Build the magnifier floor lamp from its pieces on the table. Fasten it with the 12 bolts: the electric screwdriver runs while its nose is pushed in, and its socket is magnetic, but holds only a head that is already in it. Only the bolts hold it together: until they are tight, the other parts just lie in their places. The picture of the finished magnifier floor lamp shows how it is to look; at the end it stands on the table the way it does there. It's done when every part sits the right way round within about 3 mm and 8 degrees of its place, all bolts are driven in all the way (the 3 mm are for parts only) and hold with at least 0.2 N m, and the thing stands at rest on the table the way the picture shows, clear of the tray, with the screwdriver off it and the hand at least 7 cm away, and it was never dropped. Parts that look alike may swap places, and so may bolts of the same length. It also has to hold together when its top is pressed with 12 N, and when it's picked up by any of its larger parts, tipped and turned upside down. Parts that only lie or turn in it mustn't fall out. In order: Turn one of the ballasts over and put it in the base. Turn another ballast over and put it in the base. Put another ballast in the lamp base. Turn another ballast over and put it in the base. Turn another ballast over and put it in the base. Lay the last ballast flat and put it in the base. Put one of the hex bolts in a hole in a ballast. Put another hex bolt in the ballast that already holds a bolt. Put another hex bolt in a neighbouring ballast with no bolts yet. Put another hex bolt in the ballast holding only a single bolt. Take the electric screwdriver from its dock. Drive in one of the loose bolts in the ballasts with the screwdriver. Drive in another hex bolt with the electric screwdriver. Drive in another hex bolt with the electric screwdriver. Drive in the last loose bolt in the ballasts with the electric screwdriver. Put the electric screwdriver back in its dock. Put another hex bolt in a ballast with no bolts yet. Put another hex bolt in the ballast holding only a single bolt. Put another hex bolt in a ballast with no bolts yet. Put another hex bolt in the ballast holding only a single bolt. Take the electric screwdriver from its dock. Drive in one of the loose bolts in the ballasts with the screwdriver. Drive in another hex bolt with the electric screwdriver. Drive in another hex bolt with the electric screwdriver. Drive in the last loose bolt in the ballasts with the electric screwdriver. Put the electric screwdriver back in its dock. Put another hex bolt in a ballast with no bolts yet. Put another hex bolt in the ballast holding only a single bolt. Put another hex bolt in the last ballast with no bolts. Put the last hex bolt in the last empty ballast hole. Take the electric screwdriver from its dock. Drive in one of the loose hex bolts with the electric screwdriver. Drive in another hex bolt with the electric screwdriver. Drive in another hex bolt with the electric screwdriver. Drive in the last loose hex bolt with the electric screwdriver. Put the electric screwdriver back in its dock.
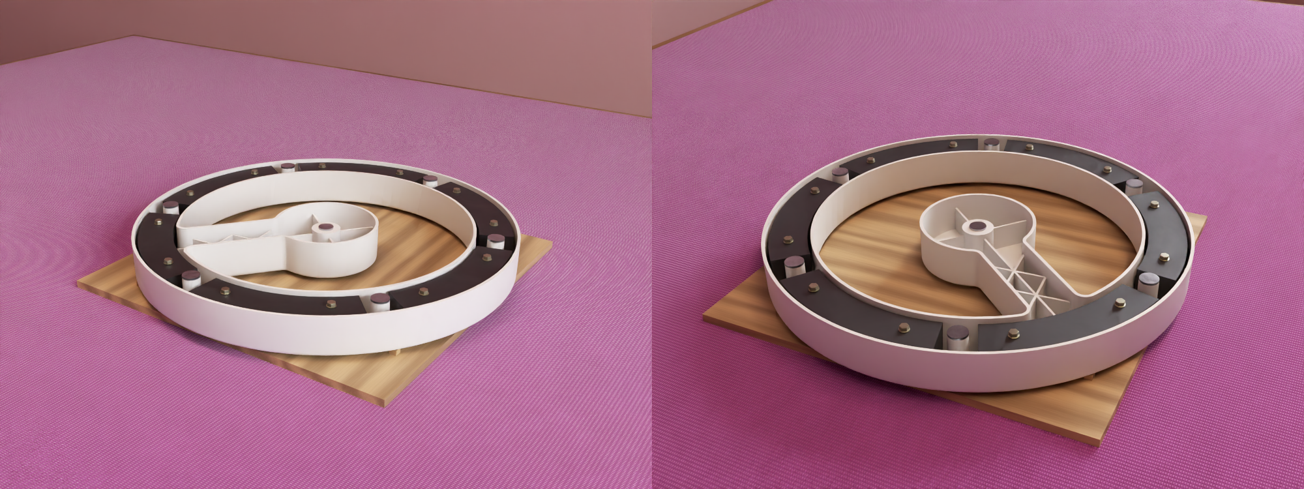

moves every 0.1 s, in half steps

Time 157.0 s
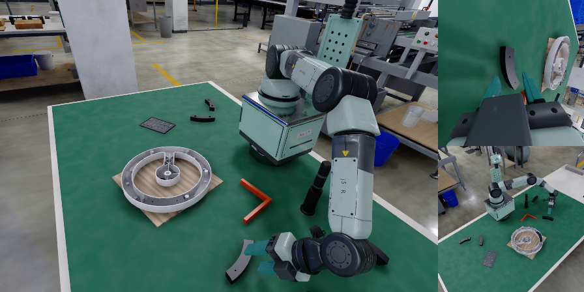C536 R533639329443575534436433538048e573544373

R496486501485500476500
R492494505485500471500
R489498507483500470500
R489500507481500470500
